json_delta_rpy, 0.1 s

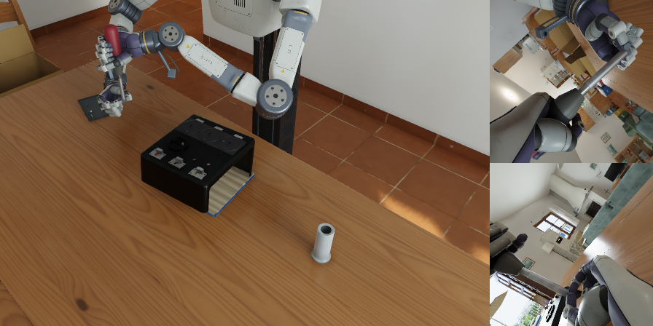R 543 -54 920, -8 98 17, 100 8 0, 0, tips 17 39 106, 19 51 108, 7 45 63, -10 43 56, -22 42 51. L 599 -66 1067, 100 -8 -5, 9 97 21, 0, tips 36 -60 105, 19 -34 73, 5 -35 74, -9 -28 70, -21 -27 69. Base. Camera 1078 919 1611, -55 -50 -66, -67 74 0

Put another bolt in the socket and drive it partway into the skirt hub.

{"left": {"position": {"x": 0.0, "y": 0.1, "z": 1.0}}}
